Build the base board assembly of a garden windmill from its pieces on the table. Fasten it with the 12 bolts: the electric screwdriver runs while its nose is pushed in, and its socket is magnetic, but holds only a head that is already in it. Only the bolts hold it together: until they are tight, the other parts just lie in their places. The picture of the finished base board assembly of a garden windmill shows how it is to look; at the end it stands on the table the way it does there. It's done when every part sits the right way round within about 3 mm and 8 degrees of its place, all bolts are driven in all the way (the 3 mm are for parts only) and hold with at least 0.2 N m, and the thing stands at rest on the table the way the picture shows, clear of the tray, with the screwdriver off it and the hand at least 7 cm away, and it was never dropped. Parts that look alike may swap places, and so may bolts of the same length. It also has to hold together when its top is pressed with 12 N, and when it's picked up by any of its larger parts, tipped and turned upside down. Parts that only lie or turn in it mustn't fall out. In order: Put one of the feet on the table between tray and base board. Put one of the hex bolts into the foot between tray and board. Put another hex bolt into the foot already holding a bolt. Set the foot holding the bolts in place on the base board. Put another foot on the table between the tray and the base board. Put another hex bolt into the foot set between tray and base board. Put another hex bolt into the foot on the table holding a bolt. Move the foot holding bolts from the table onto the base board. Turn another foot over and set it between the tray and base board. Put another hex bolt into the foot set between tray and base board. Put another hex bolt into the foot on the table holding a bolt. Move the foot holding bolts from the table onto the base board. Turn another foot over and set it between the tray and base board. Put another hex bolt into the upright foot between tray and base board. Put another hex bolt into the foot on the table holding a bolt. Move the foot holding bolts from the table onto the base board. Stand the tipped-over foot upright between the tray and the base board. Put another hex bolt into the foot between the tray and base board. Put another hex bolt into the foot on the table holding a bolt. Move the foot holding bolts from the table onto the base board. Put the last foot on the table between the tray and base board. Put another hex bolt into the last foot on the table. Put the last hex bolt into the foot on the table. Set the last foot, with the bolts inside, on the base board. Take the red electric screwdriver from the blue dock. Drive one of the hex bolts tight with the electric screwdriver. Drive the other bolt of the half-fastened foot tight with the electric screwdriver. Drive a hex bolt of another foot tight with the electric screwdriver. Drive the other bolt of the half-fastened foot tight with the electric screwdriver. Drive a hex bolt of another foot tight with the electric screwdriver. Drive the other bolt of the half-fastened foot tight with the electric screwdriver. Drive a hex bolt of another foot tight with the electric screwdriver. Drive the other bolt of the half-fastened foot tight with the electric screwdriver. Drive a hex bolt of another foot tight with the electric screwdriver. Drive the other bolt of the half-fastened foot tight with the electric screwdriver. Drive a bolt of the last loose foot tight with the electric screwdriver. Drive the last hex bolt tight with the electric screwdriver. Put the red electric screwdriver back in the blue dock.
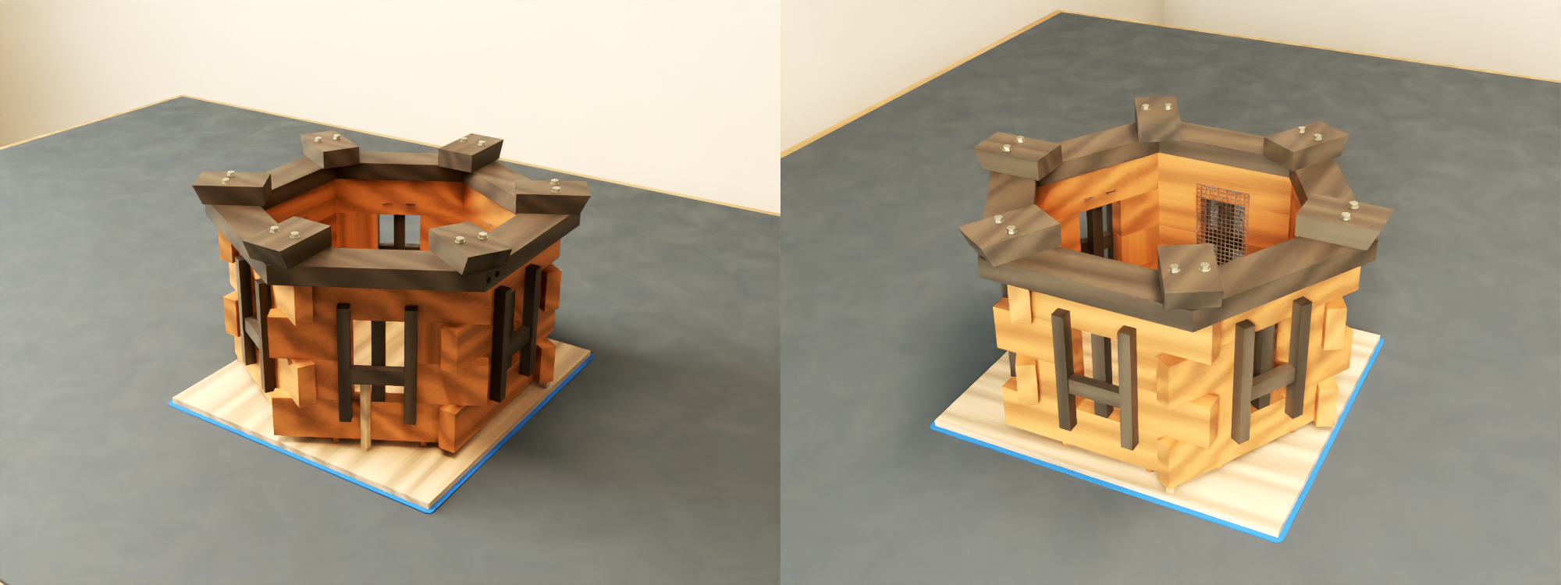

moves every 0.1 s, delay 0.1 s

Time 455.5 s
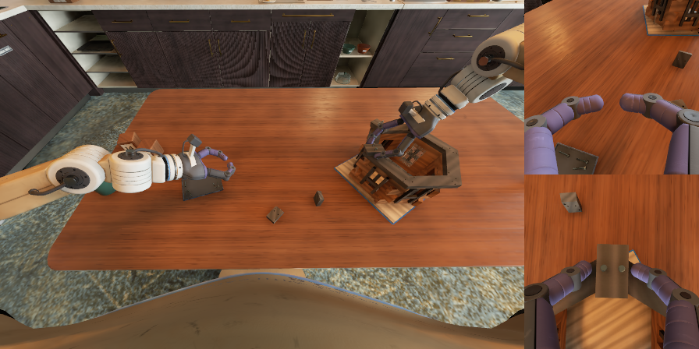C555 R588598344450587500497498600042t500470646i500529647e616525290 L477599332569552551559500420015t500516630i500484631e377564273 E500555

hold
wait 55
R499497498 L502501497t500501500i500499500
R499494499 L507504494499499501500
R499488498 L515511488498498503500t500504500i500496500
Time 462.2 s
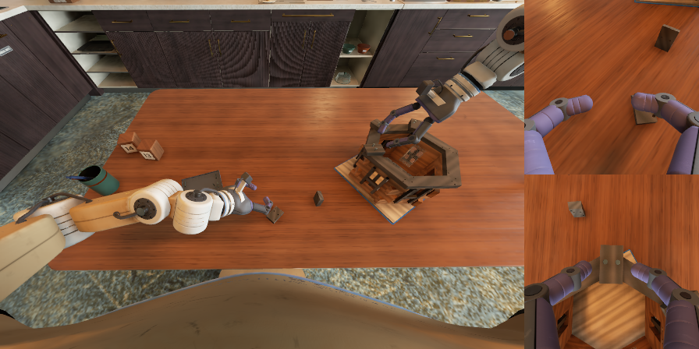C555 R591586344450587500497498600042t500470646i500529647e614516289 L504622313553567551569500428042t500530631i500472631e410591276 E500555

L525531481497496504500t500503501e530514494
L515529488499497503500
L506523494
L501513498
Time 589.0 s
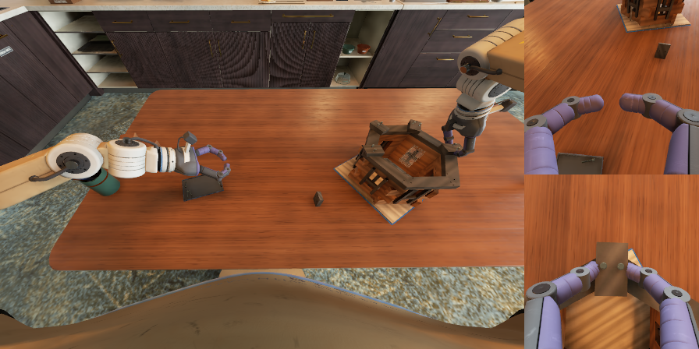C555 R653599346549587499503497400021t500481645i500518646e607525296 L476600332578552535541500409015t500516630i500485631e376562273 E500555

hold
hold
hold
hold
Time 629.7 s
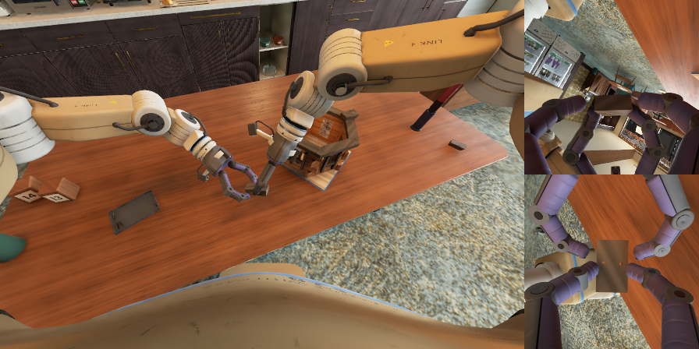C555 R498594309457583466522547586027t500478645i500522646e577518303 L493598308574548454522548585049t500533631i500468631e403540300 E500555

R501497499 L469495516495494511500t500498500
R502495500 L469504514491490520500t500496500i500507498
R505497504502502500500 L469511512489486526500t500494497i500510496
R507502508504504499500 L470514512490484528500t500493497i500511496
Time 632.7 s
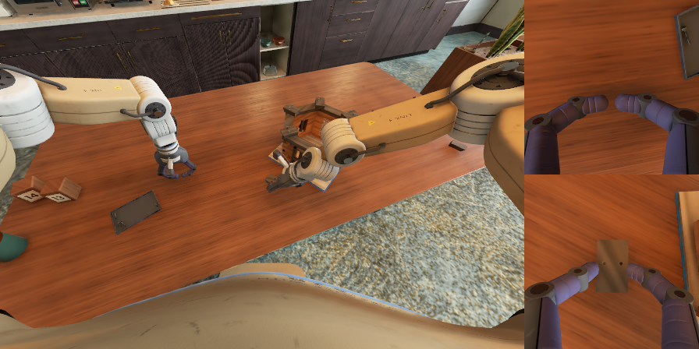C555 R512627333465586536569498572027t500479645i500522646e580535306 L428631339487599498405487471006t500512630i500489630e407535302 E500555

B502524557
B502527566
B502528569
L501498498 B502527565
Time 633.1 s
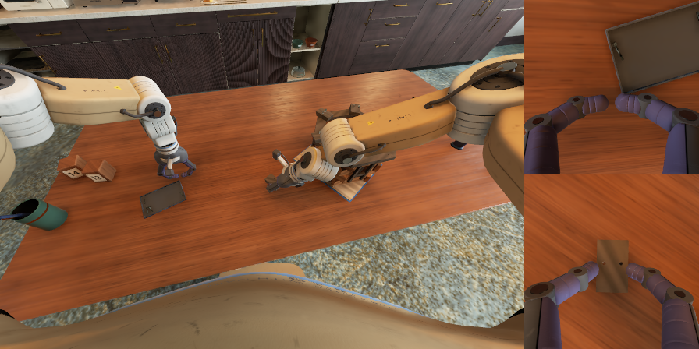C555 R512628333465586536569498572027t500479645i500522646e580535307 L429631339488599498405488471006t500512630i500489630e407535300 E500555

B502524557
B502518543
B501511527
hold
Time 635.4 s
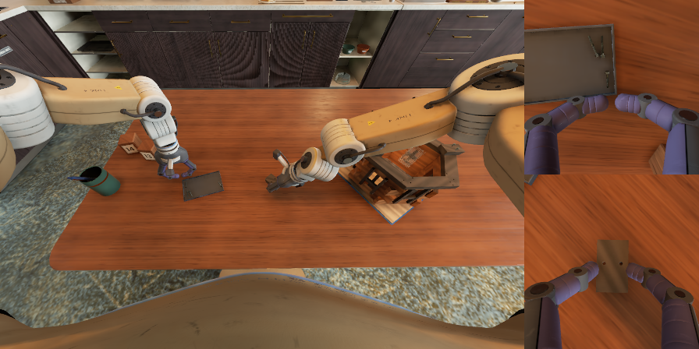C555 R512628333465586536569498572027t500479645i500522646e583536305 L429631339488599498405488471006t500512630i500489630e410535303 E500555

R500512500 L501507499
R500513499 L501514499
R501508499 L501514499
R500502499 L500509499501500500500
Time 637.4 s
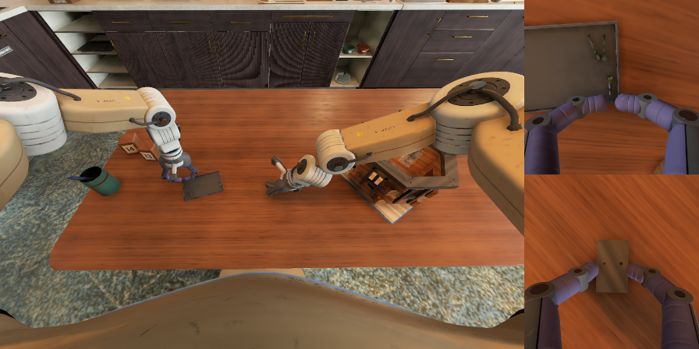C555 R512637333466587535569497572027t500479645i500522646e580542305 L429637340488599499405488471006t500512630i500489630e412539303 E500555

R500508499
R500505499
hold
hold
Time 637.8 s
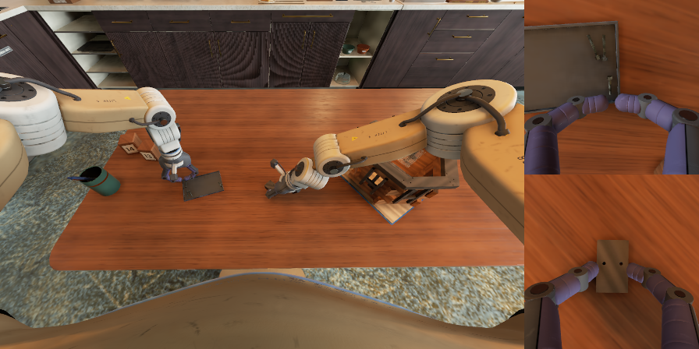C555 R512639334467588535569497572027t500479645i500522646e580543305 L429637340488599499405488471006t500512630i500489630e412539303 E500555

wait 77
Lt500501500i500498500
L500500498
L501502497
L501504496t500501500
L501504495
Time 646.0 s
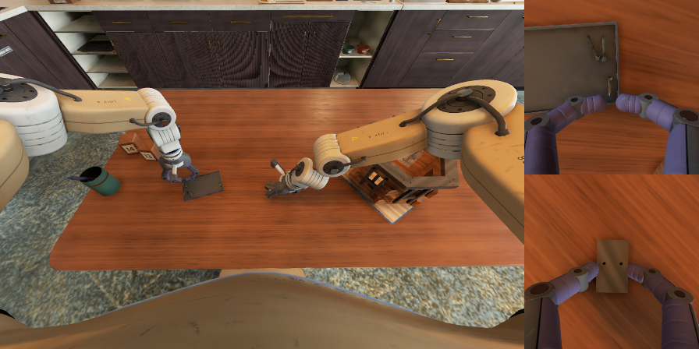C555 R512639334467588535569497572027t500479645i500522646e580543305 L429638339488599499405488471009t500513630i500488630e412540303 E500555

L501504495
L501504496t500501500i500499500
L501504497
L500504497
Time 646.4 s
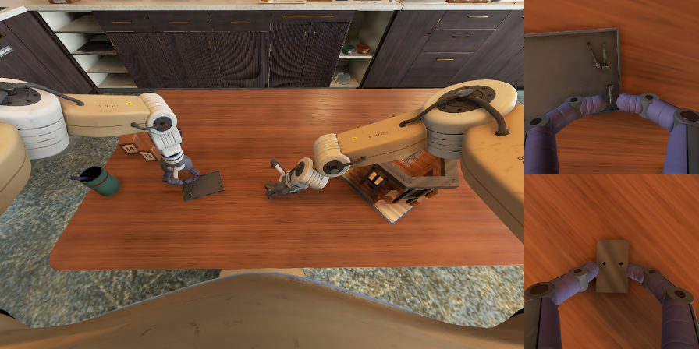C555 R512639334467588535569497572027t500479645i500522646e580543305 L429641338488599499405488471010t500513630i500487630e411541303 E500555

L500504497
L501504496
L501503496
L501503497
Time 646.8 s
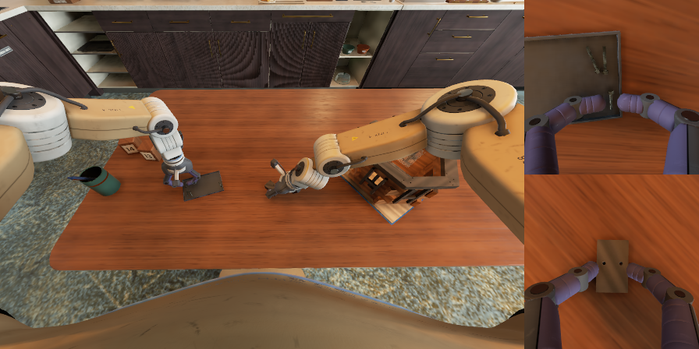C555 R512639334467588535569497572027t500479645i500522646e580543305 L429643337488599499405488471011t500514630i500487631e411543303 E500555

L500504498
L501504499
L501504499
R501499499 L500498498
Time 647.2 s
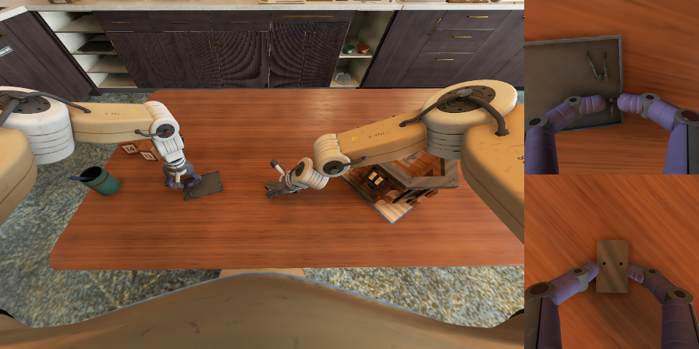C555 R512639334467588535569497572027t500479645i500522646e580543305 L429645337487599499405488471010t500514629i500487630e412544303 E500555

L500497498
hold
hold
hold
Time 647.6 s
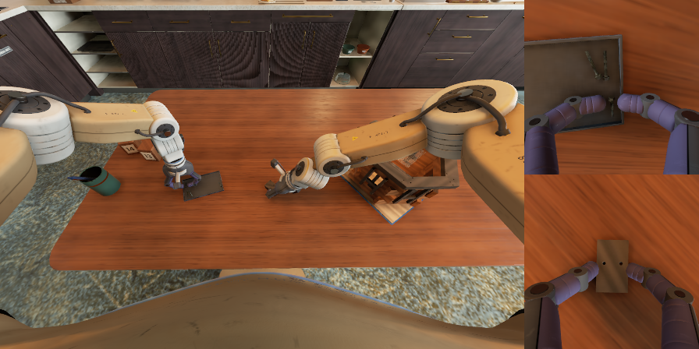C555 R512639334467588535569497572027t500479645i500522646e580543305 L429645337488599499405488471011t500514630i500487630e411544303 E500555

R500499499
hold
Lt500495500i500505500
hold
Lt500495500i500505500
Lt500497500i500505500
Lt500501500i500501500
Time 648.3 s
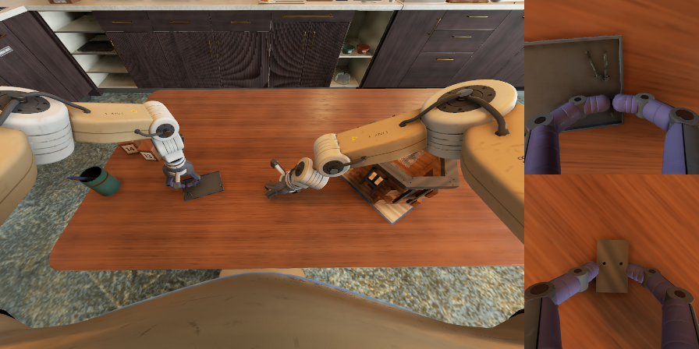C555 R512639334467588535569497572027t500479645i500522646e580543305 L429645337488599499405488471002t500509630i500491631e411544303 E500555

Lt500500499i500503498
Lt500497497i500506496
hold
Lt500496498
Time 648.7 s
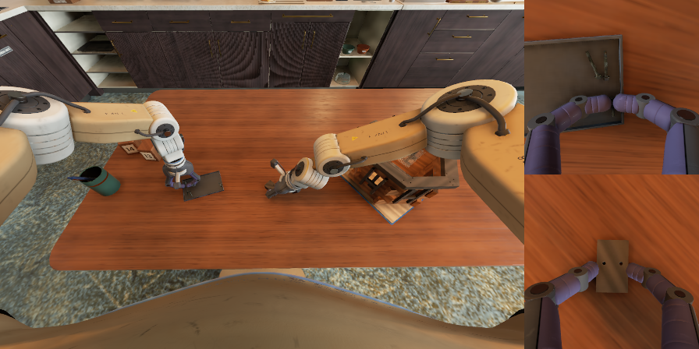C555 R512639334467588535569497572027t500479645i500522646e580543305 L429645337488599499405488471001t500510630i500492630e411544303 E500555

L501499499
L500500499
hold
hold
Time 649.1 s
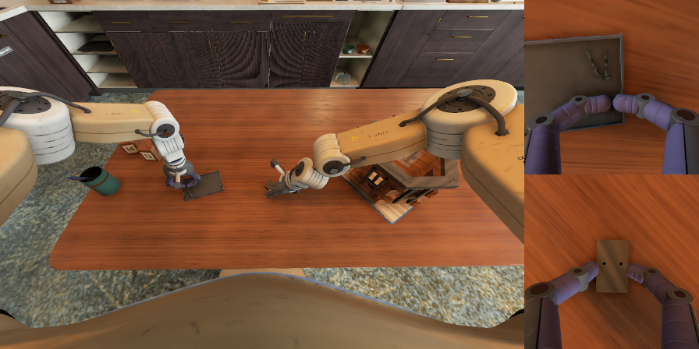C555 R512639334467588535569497572027t500479645i500522646e580543305 L429645337488599499405488471001t500510630i500492630e411544303 E500555

L500499498
hold
hold
hold
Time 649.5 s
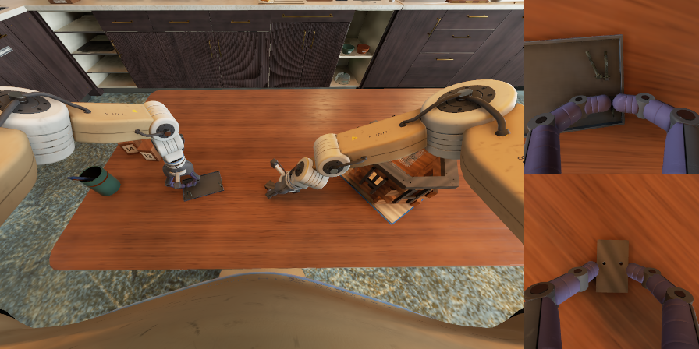C555 R512639334467588535569497572027t500479645i500522646e580543305 L429645337488599499405488471001t500510630i500492630e411544303 E500555

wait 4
Le496524495
hold
L499499497
L504498500i500506497
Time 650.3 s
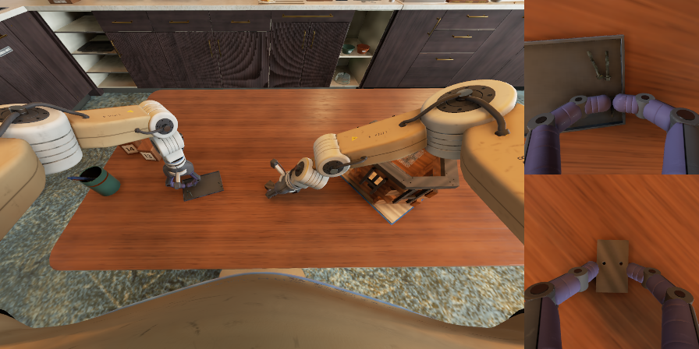C555 R512639334467588535569497572027t500479645i500522646e580543305 L429645337488599499405488471001t500509630i500492630e410550301 E500555

L507498501
L509498501
L509499501
L508499500
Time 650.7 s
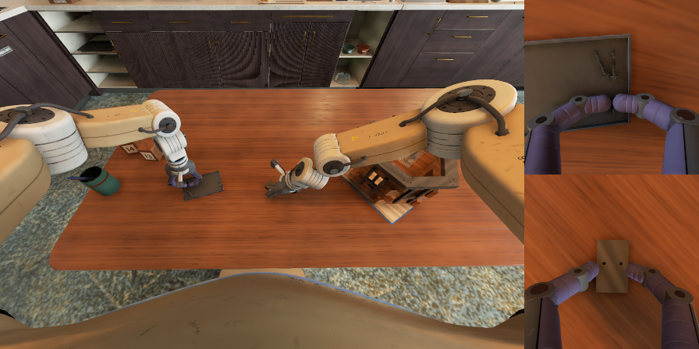C555 R512639334467588535569497572027t500479645i500522646e580543305 L432645338488599499405488471001t500510630i500492630e413550302 E500555

L506498500
hold
hold
hold
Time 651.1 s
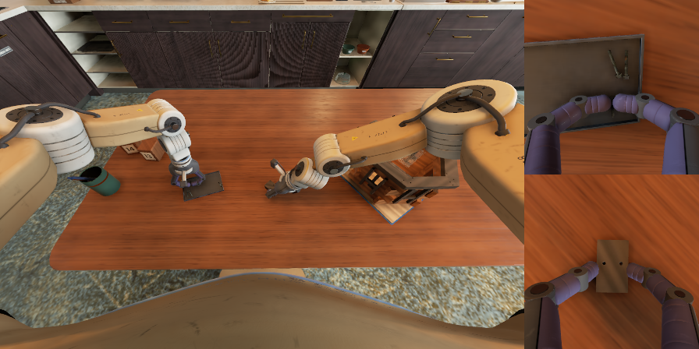C555 R512639334467588535569497572027t500479645i500522646e580543305 L434645338488599499405488471001t500510630i500492630e414550302 E500555

hold
L500499498
Lt500498499i500503498
Lt500499500i500501500
Lt500502500i500498500
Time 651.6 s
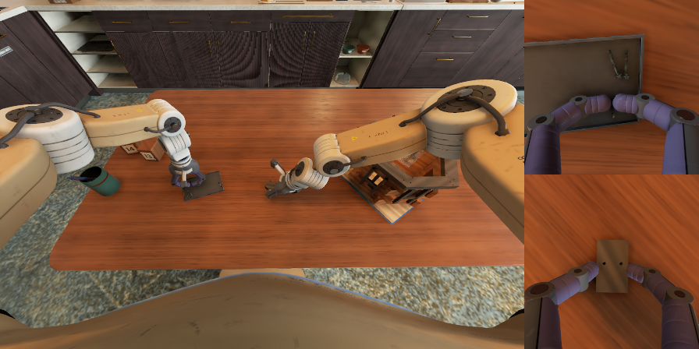C555 R512639334467588535569497572027t500479645i500522646e580543305 L434645338488599499405488471001t500510630i500492630e414550302 E500555

Lt500504500i500496500
Lt500504500i500496500
Li500496500
hold
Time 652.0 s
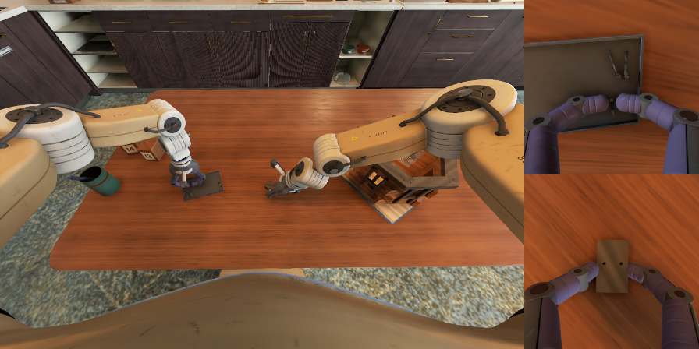C555 R512639334467588535569497572027t500479645i500522646e580543305 L434645338488599499405488471008t500513630i500488630e414550302 E500555

hold
L500497499
L500494499
L500490500t500499500i500501500e502491502
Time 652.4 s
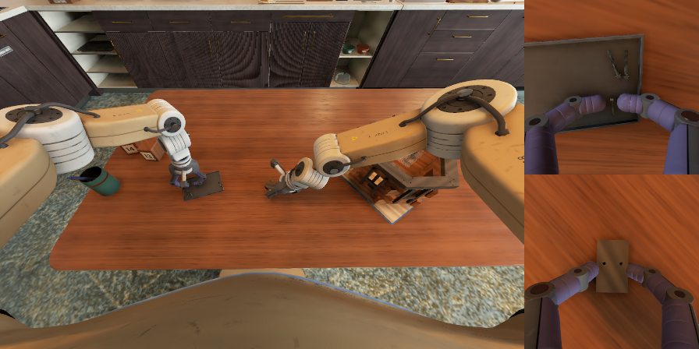C555 R512639334467588535569497572027t500479645i500522646e580543305 L434644338488599499405488471011t500514630i500487630e414550302 E500555

L499487502
L499486503t500498499e505485504
L498486504t500497499i500504498
L499488504t500496498i500506497e507487503
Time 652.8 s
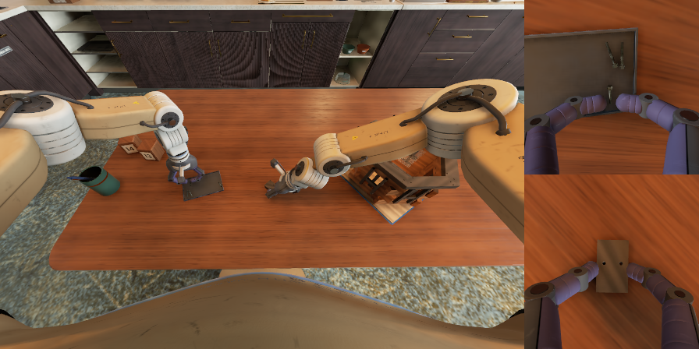C555 R512639334467588535569497572027t500479645i500522646e580543305 L433639340488599499405488471007t500512629i500488630e414543303 E500555

L499493501
Lt500501501i500499501
Li500497503
hold
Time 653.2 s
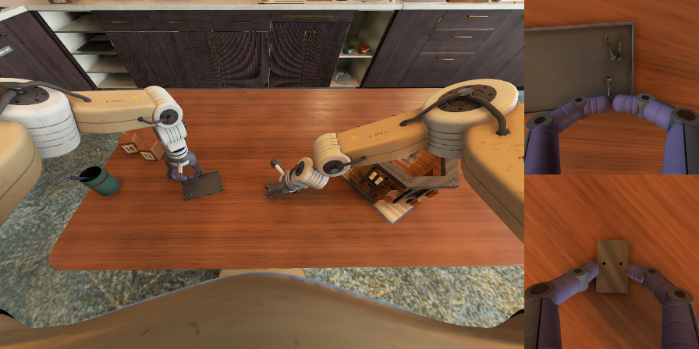C555 R512639334467588535569497572027t500479645i500522646e580543305 L433637341488599499405488471004t500511629i500490630e415541304 E500555

hold
hold
hold
hold
hold
hold
Ri500462480
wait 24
L500501498500500498500
L501504497501500496500
L500508496502500493500
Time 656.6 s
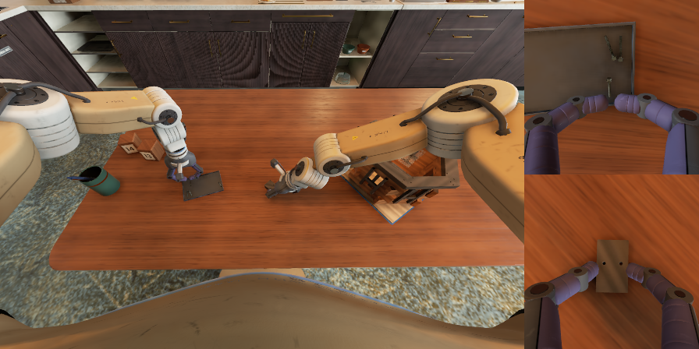C555 R512639334467588535569497572027t500479645i500522646e580543305 L433638340490600499405490471005t500511630i500489631e413542303 E500555

L500510495503500492500
L500509496502500494500
L501508497501500496500
L501506499
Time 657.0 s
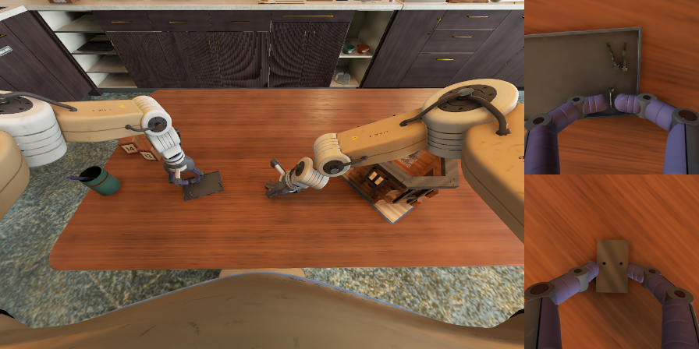C555 R512639334467588535569497572027t500479645i500522646e580543305 L433643339499600501404499471005t500511630i500489631e407545301 E500555

L500505499
hold
hold
hold
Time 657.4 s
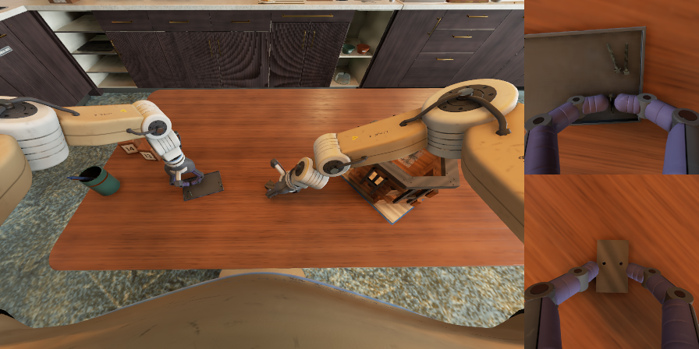C555 R512639334467588535569497572027t500479645i500522646e580543305 L433645339499600502404500471005t500511630i500489631e407546301 E500555

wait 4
L500499498t500496501i500504500
L500500498t500495501i500505500
Lt500495500i500506500
L501500499t500500499i500502499
Lt500499498i500504497
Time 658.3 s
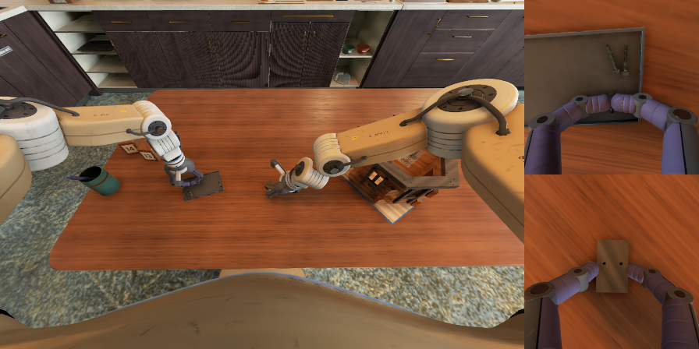C555 R512639334467588535569497572027t500479645i500522646e580543305 L433645339499600502404500471000t500507631i500493631e407546301 E500555

L500499499t500498498i500504497
Lt500497498
Lt500497499i500504498
L501499498
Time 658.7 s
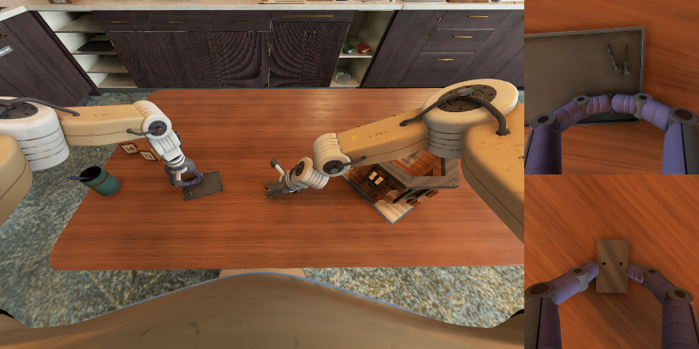C555 R512639334467588535569497572027t500479645i500522646e580543305 L433645339499600502404500471000t500507629i500494630e407546301 E500555

Lt500496498i500505497
Li500506497
Li500507496
hold
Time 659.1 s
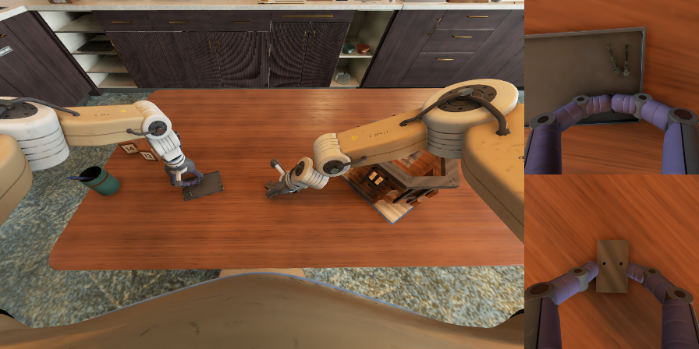C555 R512639334467588535569497572027t500479645i500522646e580543305 L433645339499600502404500471000t500507629i500494630e407546301 E500555

hold
hold
hold
hold
Le498520495
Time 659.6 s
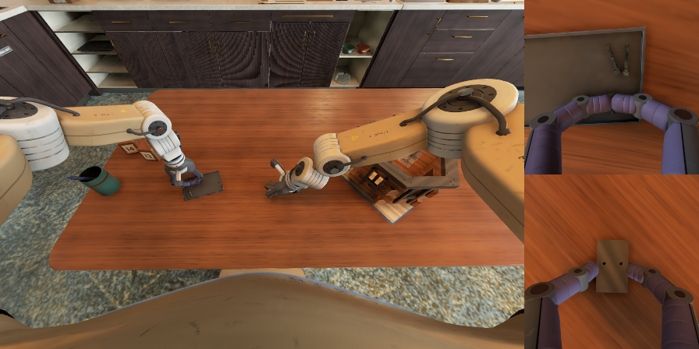C555 R512639334467588535569497572027t500479645i500522646e580543305 L433645339499600502404500471000t500507629i500494630e407546301 E500555

hold
L498496498t500496498
L499490498i500506497
L500484498t500498499i500504498
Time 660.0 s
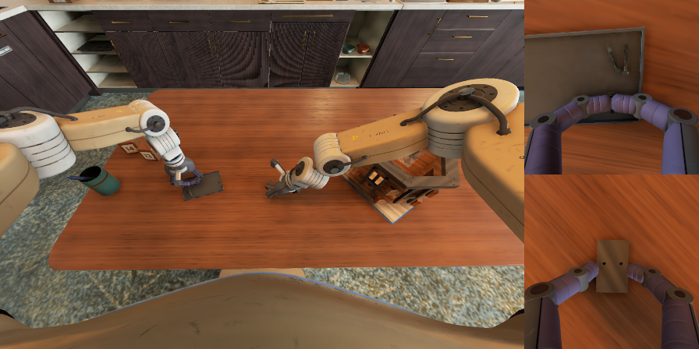C555 R512639334467588535569497572027t500479645i500522646e580543305 L433643339499600502404500471000t500507629i500494630e405550299 E500555

L501482499
L501485499t500497498i500505497
Li500506497
Lt500496498i500507496
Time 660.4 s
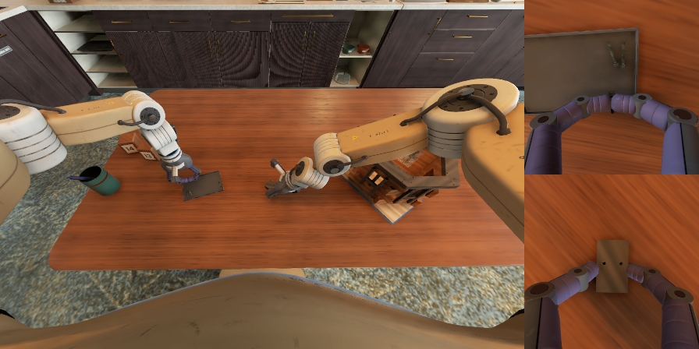C555 R512639334467588535569497572027t500479645i500522646e580543305 L433638339499600502404500471000t500507629i500494630e404547299 E500555

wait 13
Rt500522491i500465483
Rt500510497i500483495 L501496499
Rt500499500i500500501 L501494499
R501496499t500497500i500502500 L503490499501499499500e501493501
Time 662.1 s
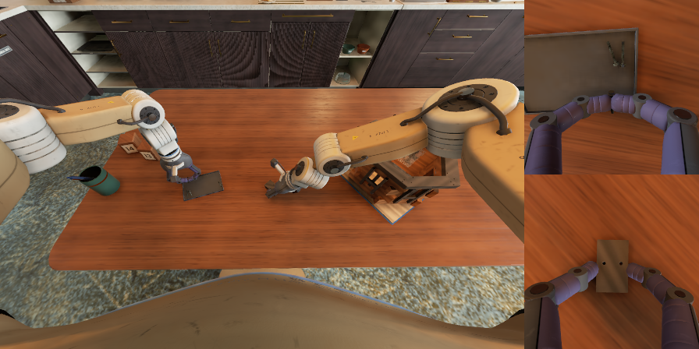C555 R512639334467588535569497572029t500478645i500523647e580543305 L433637339499600502404500471000t500507630i500494630e404547300 E500555

R501493500t500496500i500504500 L507488498501497498500
R501487500t500492500i500508499 L513488498502493496500
R501481499t500492501 L519491498502488494500
R505473499i500505500 L522494498502486492500
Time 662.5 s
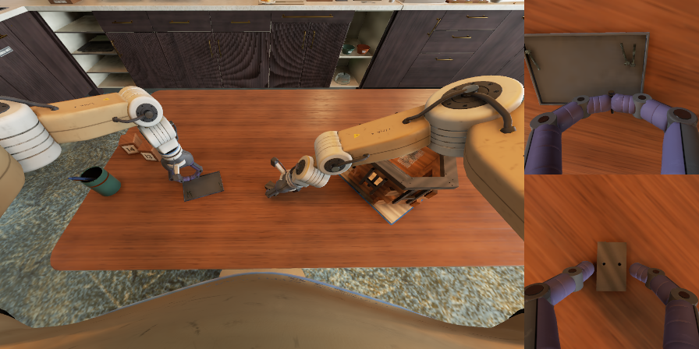C555 R512635334467588535569497572044t500470646i500530646e581540305 L438634339504600504408506462000t500507630i500494630e402546299 E500555

R511468499t500498500 L524497498502485490500
R518468499 L525497498502485490500
R525470498 L526497499502484490500
R528471498 L528497499502484489500
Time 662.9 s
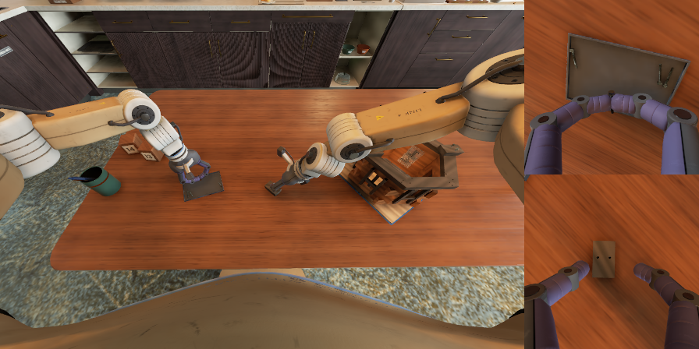C555 R519623334467587535569497572048t500468646i500532646e589531304 L448634340516598509420519443000t500507630i500494630e400550297 E500555

R528472499 L528497498501485489500
R526472499 L527497498500486489500
R526471499 L526497498500485489500
R525472499 L525498498499485489500
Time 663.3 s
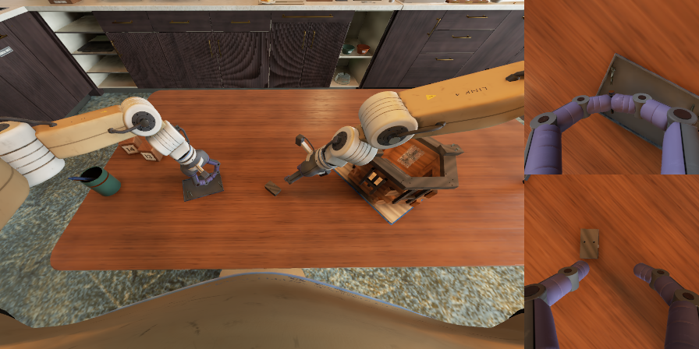C555 R529612333466587535569497572048t500468646i500532646e600522299 L460633339528595515438530428000t500507630i500494630e399554296 E500555

R525472500 L526498498499486488500e500510498
R523475500 L527497499499486488500
R520478500 L527497498498486488500
R514484499 L526497498498487488500
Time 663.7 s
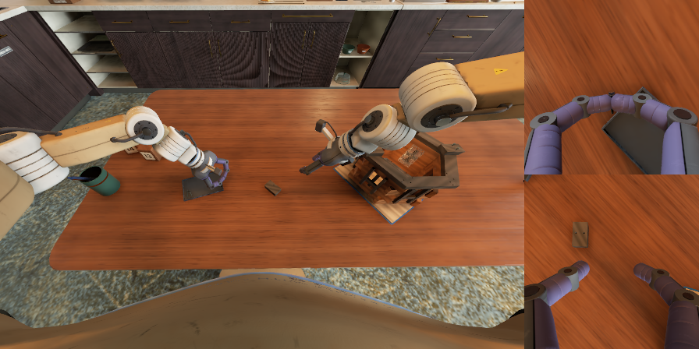C555 R539601334466587535569497572048t500468646i500532646e610516292 L471632340540590520460536416000t500507630i500494630e399558294 E500555

R509489499 L525499497497487488500i500508495
R504494499 L525498498497487488500
L525497499497487488500
L526497499496487487500
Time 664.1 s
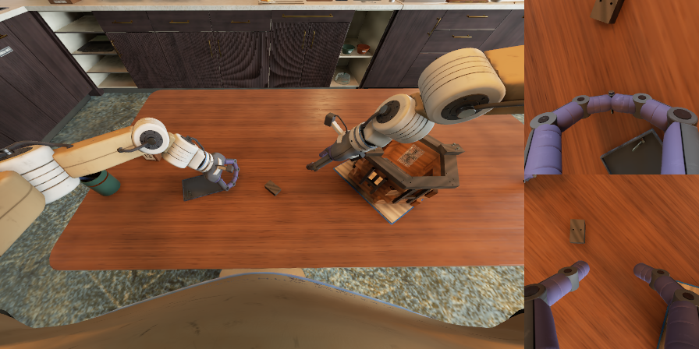C555 R541598334467588535569497572048t500468646i500532646e612514290 L481631339550583524483537409000t500507630i500494630e400565292 E500555

L527497498496488487500
R500499499 L526498498495488487500
L525498497495488487500
L526498497495488486500
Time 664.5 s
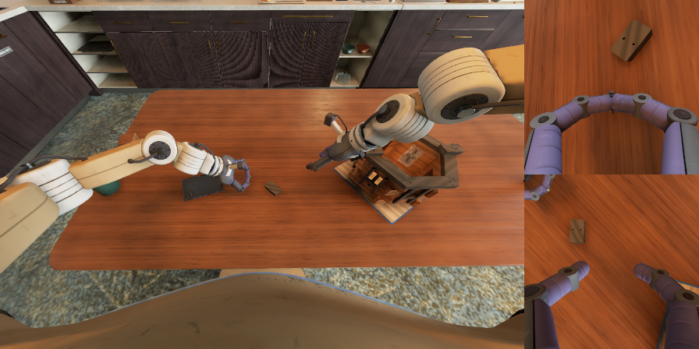C555 R541598334467588535569497572048t500468646i500532646e612514290 L493631339560575528505531405000t500507630i500494630e403572290 E500555

L525497498495489486500e508515494
L525497498494490486500
L525498498494490487500
L525498499494490486500
